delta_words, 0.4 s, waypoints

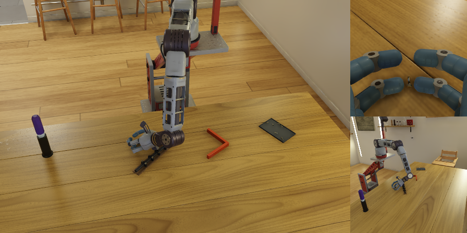R -185 1106 1138, -72 52 46, 54 0 84, 12, tips 18 -14 130, 18 14 130, -18 14 130, -18 -14 130. Base. Camera 1125, 0 64 76, 100 -1 0

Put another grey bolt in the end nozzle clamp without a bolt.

R down 3 tipnear 1 tipright 1 close 1t500501500i500499500m500499500r500501500 B500500500
